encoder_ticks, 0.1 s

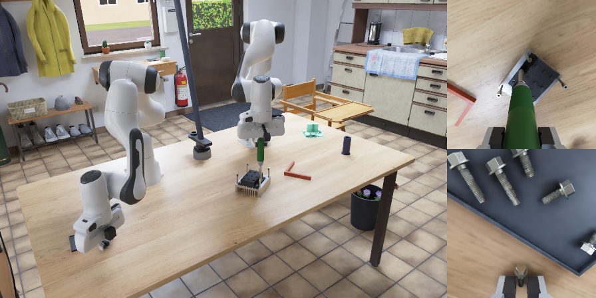R joints -13 32 -21 133 34 20 -92, 444 -678 17, 0 -1 -100, -48 88 -1, 10. L joints 15 5 24 128 -3 46 17, 477 22 236, 2 -1 -100, -42 -91 0, 30. Camera 1548 -870 845, -76 50 -41, 56 83 -3
1900,2412,1805,3563,2435,2274,998,10,2221,2105,2322,3508,2011,2572,2236,30

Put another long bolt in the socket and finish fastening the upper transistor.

1897,2416,1809,3562,2438,2272,996,10,2221,2108,2322,3514,2008,2561,2238,0
